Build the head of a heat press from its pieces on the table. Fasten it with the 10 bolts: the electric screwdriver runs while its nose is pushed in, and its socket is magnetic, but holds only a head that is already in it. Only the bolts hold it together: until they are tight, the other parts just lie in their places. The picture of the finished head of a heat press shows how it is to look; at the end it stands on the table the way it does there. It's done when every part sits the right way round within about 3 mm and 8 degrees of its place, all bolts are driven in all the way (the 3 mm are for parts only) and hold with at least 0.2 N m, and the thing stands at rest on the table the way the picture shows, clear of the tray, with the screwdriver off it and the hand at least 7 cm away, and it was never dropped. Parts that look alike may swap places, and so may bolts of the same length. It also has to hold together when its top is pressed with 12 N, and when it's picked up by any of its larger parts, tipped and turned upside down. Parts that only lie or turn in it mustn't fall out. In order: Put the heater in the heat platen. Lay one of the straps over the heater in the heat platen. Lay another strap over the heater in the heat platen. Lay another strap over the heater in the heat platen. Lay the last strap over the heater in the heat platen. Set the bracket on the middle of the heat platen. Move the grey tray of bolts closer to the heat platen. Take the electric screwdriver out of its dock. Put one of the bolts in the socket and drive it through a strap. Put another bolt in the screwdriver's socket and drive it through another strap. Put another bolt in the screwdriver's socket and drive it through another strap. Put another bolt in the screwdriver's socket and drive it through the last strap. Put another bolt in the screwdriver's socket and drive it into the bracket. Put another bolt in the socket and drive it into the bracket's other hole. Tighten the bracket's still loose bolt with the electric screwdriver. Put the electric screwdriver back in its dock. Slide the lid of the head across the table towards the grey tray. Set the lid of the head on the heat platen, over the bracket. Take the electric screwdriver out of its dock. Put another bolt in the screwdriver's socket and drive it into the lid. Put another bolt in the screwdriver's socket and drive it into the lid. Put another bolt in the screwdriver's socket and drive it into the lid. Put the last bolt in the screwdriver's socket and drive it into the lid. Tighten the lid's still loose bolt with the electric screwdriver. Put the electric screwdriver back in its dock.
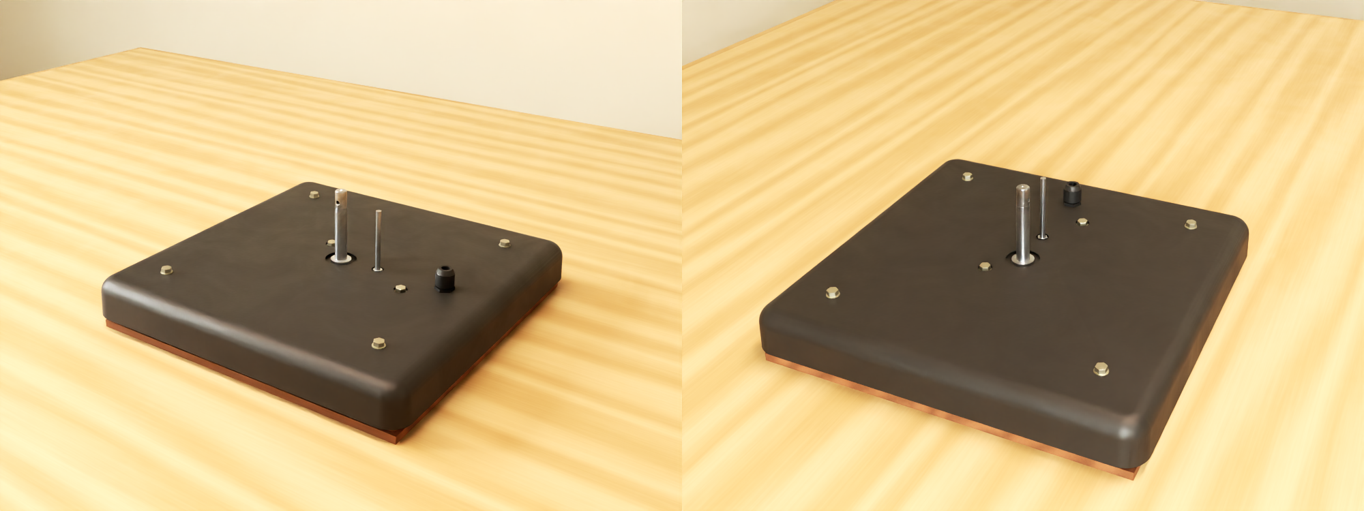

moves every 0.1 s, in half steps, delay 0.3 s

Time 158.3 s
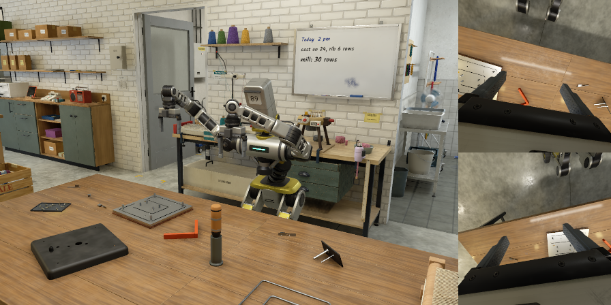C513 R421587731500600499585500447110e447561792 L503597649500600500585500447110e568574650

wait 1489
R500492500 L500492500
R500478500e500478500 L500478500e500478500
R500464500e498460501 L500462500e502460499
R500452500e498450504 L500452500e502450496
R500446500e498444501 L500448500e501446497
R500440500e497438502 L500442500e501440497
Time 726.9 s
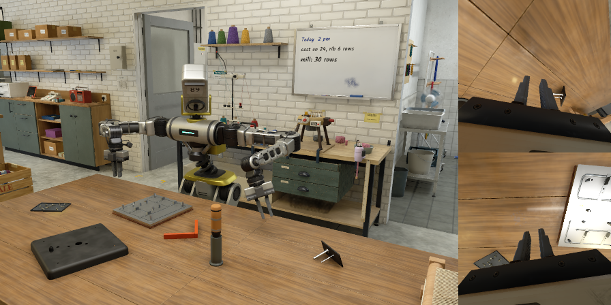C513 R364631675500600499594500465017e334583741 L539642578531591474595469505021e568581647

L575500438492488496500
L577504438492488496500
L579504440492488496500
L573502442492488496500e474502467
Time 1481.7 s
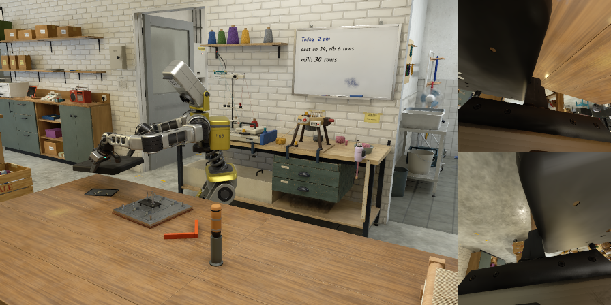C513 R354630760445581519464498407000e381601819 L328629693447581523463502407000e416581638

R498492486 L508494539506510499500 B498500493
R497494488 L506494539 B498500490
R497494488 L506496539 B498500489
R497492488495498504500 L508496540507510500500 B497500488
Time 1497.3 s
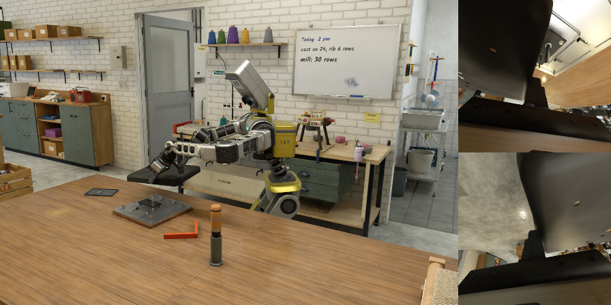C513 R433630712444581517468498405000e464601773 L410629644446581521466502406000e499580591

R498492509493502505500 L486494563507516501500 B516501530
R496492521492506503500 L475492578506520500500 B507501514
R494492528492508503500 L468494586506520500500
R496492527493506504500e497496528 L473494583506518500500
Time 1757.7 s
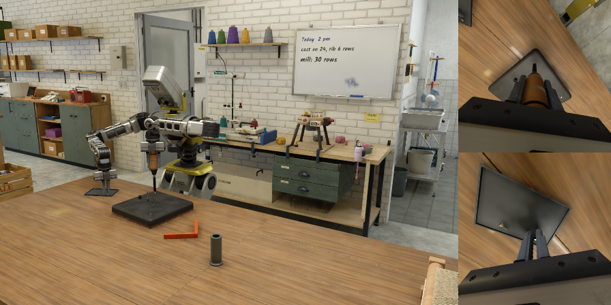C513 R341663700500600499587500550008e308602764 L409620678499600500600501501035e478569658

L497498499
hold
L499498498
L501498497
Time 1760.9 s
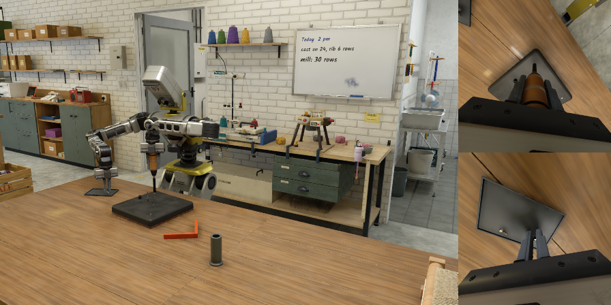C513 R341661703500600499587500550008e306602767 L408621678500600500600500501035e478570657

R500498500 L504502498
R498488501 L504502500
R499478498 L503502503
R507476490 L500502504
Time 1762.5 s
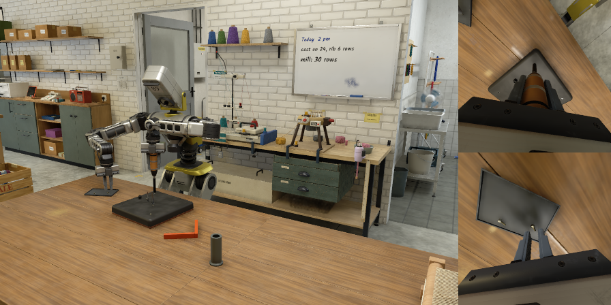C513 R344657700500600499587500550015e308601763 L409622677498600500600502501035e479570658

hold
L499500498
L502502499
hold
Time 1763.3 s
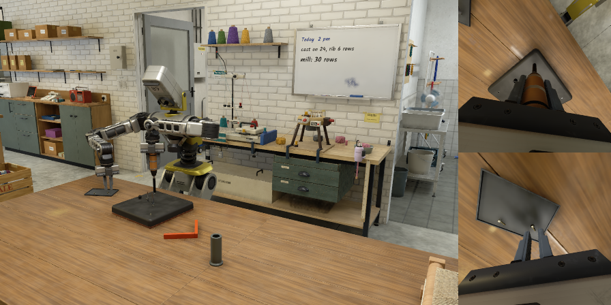C513 R344657700500600499587500550015e308601763 L408622678500600500600500501035e477570657

hold
L500508500
hold
hold
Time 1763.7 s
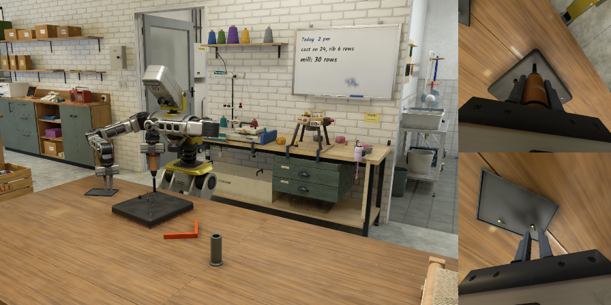C513 R344657700500600499587500550015e307600763 L408622678500600500600500501035e478569657

L500508500
hold
hold
hold
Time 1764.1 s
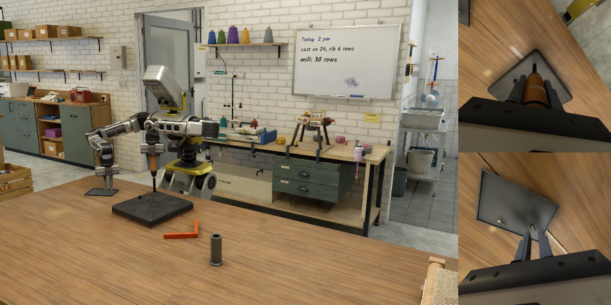C513 R344657700500600499587500550015e307600763 L408622678500600500600500501035e478569657

hold
L500508500
hold
hold
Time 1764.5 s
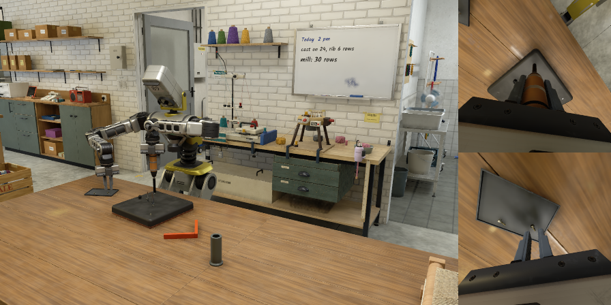C513 R344657700500600499587500550015e307600763 L408623678500600500600500501035e478569657

hold
L502508499
hold
hold
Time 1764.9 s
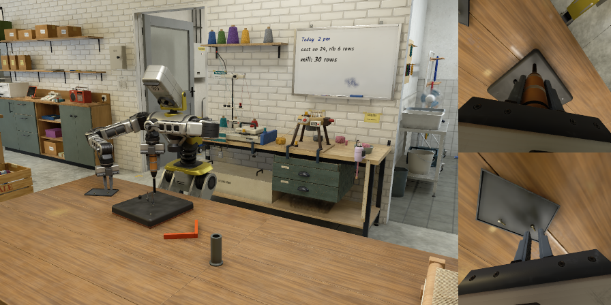C513 R344657700500600499587500550015e307600763 L408623678500600500600500501035e478569657

hold
L500508500
hold
hold
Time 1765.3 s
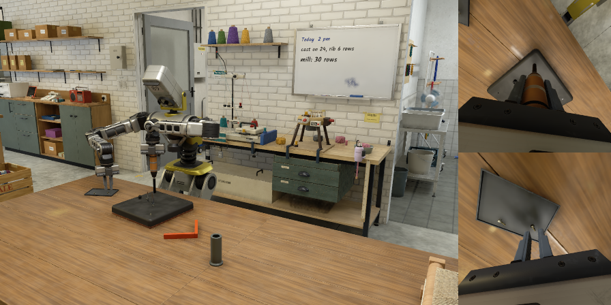C513 R344657700500600499587500550015e307600763 L408623678499600500600501501035e478570657

hold
L500508500
hold
hold
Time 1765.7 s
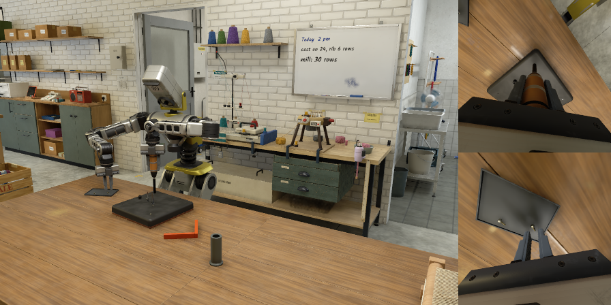C513 R344657700500600499587500550015e307600763 L408623678499600500600501501035e478570657

hold
hold
hold
hold
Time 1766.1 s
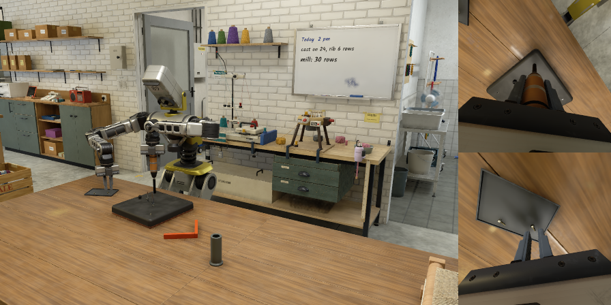C513 R344657700500600499587500550015e307600763 L408624678500600500600500502035e478570657

hold
hold
hold
hold
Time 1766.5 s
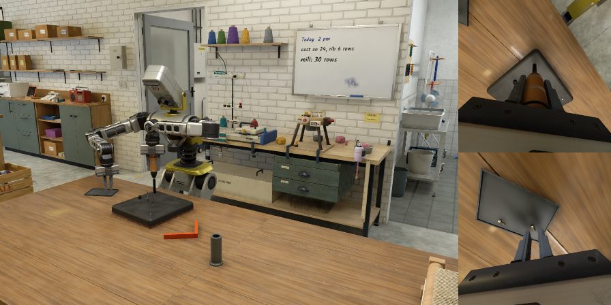C513 R344657700500600499587500550015e307600763 L408624678500600500600500502035e478570657

hold
hold
hold
hold
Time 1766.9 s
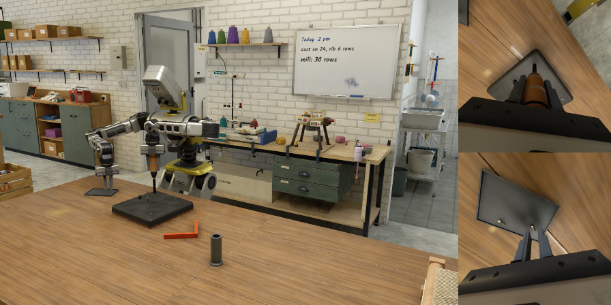C513 R344657700500600499587500550015e307600763 L408624678500600500600500501035e478570657

hold
hold
hold
hold
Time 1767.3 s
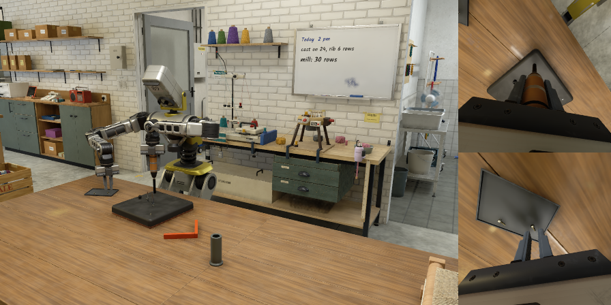C513 R344657700500600499587500550015e307600763 L408624678500600500600500501035e478570657

hold
hold
hold
hold
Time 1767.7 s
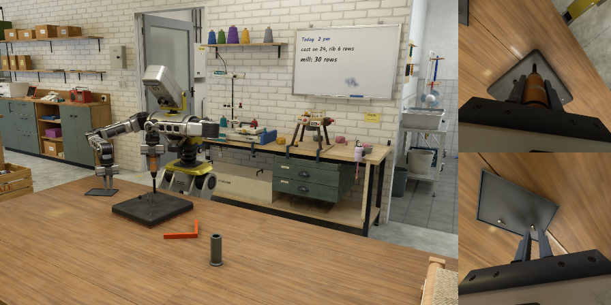C513 R344657700500600499587500550015e307600763 L408624678500600500600500501035e478570657

hold
hold
hold
hold
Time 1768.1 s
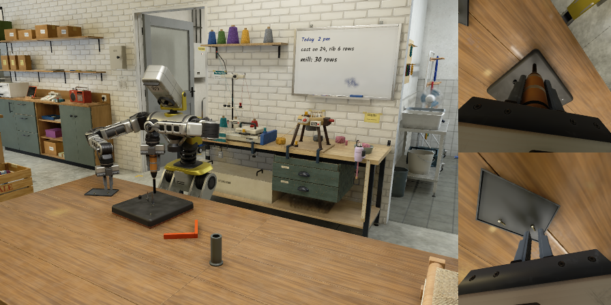C513 R344657700500600499587500550015e307600763 L408624678500600500600500501035e478570657

hold
hold
hold
hold
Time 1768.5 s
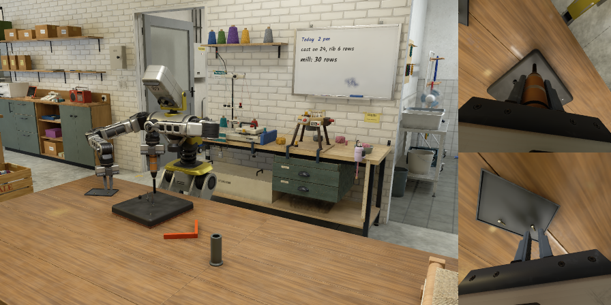C513 R344657700500600499587500550015e307600763 L408624678500600500600500501035e478570657

hold
hold
hold
hold
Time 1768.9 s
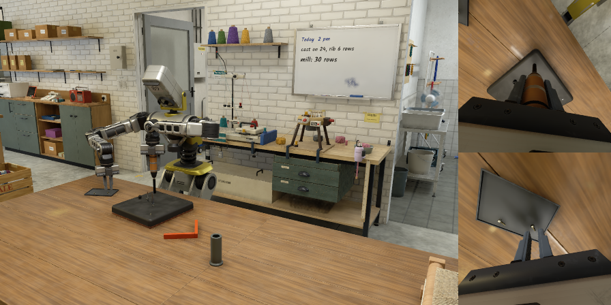C513 R344657700500600499587500550015e307600763 L408624678500600500600500501035e478570657

hold
hold
hold
hold
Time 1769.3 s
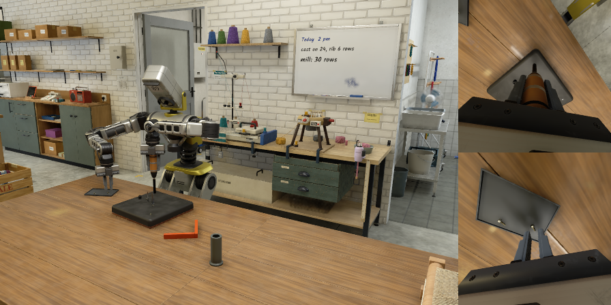C513 R344657700500600499587500550015e307600763 L408624678500600500600500501035e478570657

hold
hold
hold
hold
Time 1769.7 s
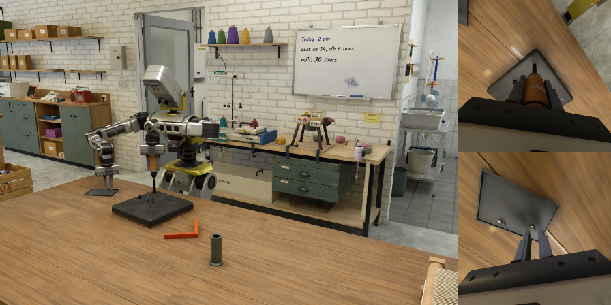C513 R344657700500600499587500550015e307600763 L408624678500600500600500501035e478570657

hold
hold
hold
hold
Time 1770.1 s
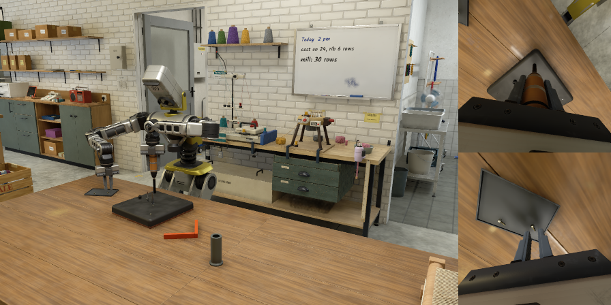C513 R344657700500600499587500550015e307600763 L408624678500600500600500501035e478570657

hold
hold
hold
hold
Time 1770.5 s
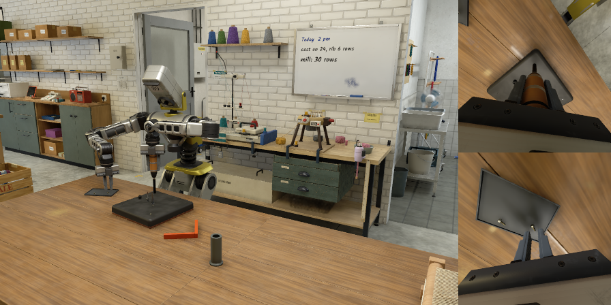C513 R344657700500600499587500550015e307600763 L408624678500600500600500501035e478570657

hold
hold
hold
hold
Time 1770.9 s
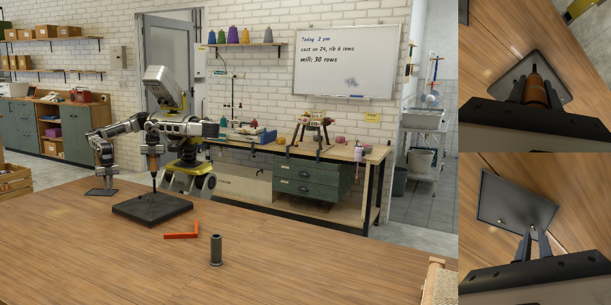C513 R344657700500600499587500550015e307600763 L408624678500600500600500501035e478570657

hold
hold
hold
hold
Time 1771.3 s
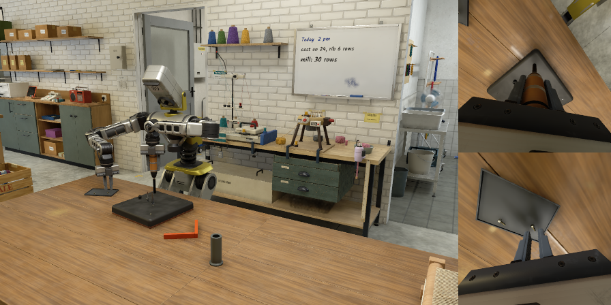C513 R344657700500600499587500550015e307600763 L408624678500600500600500501035e478570657

hold
hold
hold
hold
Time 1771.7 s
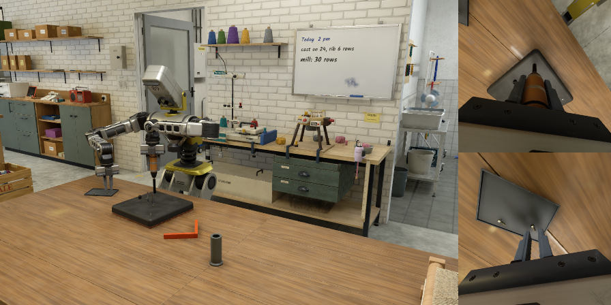C513 R344657700500600499587500550015e307600763 L408624678500600500600500501035e478570657

hold
hold
hold
hold
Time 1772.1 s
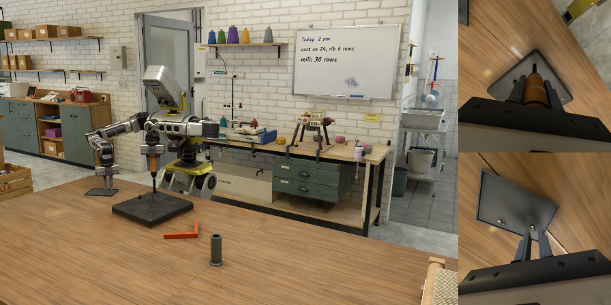C513 R344657700500600499587500550015e307600763 L408624678500600500600500501035e478570657

hold
hold
hold
hold
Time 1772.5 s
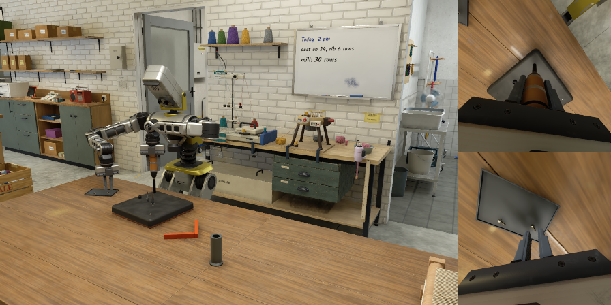C513 R344657700500600499587500550015e307600763 L408624678500600500600500501035e478570657

hold
hold
hold
hold
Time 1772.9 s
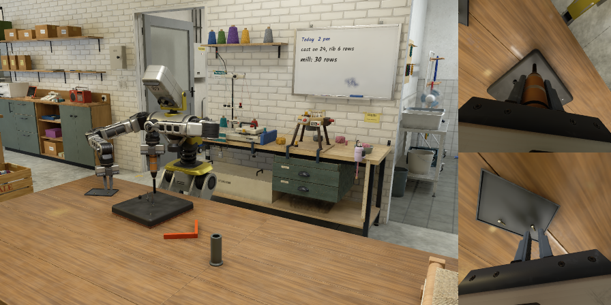C513 R344657700500600499587500550015e307600763 L408624678500600500600500501035e478570657

hold
hold
hold
hold
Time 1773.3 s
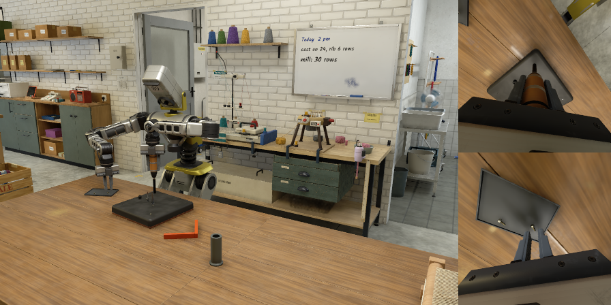C513 R344657700500600499587500550015e307600763 L408624678500600500600500501035e478570657

hold
hold
hold
hold
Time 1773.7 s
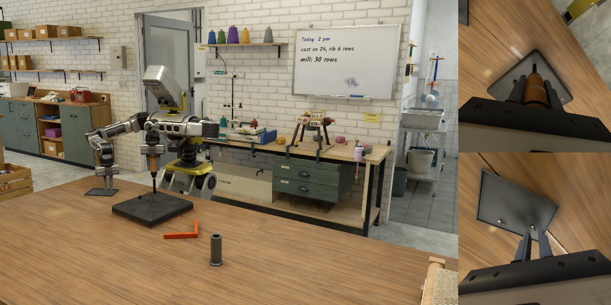C513 R344657700500600499587500550015e307600763 L408624678500600500600500501035e478570657

hold
hold
hold
hold
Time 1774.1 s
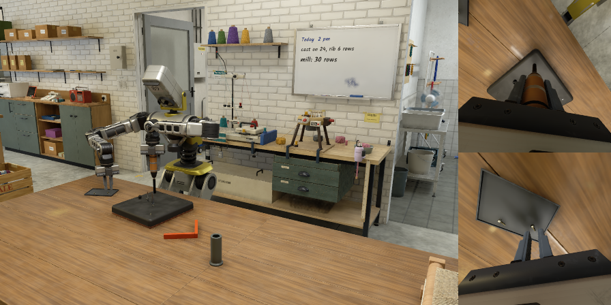C513 R344657700500600499587500550015e307600763 L408624678500600500600500501035e478570657

hold
hold
hold
hold
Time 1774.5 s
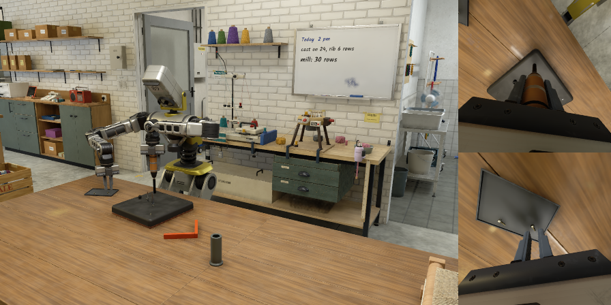C513 R344657700500600499587500550015e307600763 L408624678500600500600500501035e478570657

hold
hold
hold
hold
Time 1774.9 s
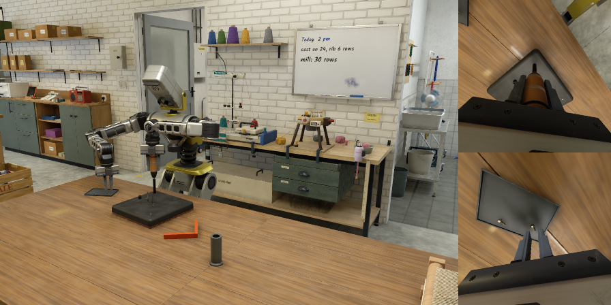C513 R344657700500600499587500550015e307600763 L408624678500600500600500501035e478570657

hold
hold
hold
hold
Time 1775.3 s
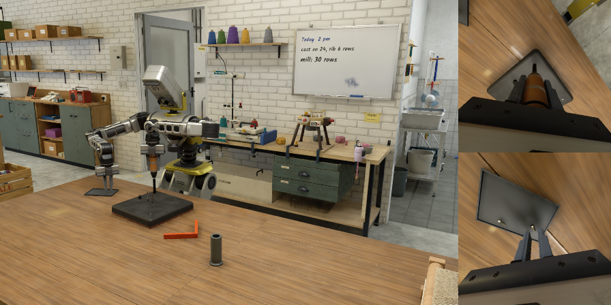C513 R344657700500600499587500550015e307600763 L408624678500600500600500501035e478570657

hold
hold
hold
hold
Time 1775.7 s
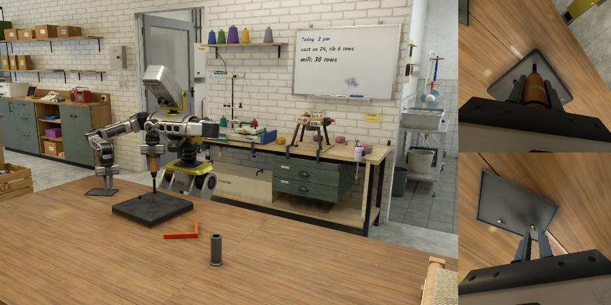C513 R344657700500600499587500550015e307600763 L408624678500600500600500501035e478570657

hold
hold
hold
hold
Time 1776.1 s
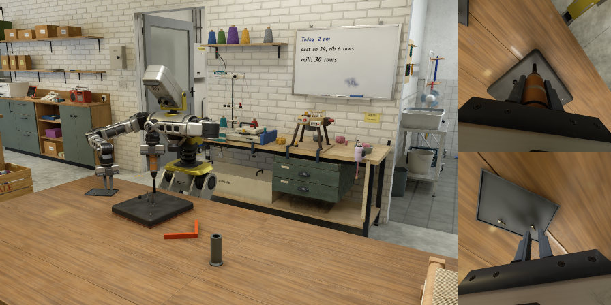C513 R344657700500600499587500550015e307600763 L408624678500600500600500501035e478570657

hold
hold
hold
hold
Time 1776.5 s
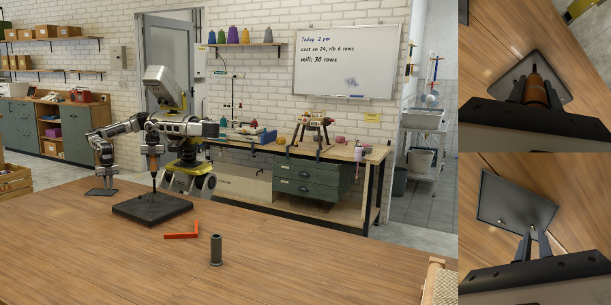C513 R344657700500600499587500550015e307600763 L408624678500600500600500501035e478570657

hold
hold
hold
hold
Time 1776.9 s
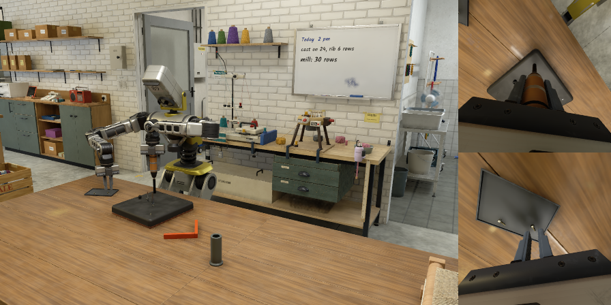C513 R344657700500600499587500550015e307600763 L408624678500600500600500501035e478570657

R500504500500496500497 L500500500
R499508498500486500500 L500486500
R499514498500478500500 L497470499
R502516499500474500500 L488452499
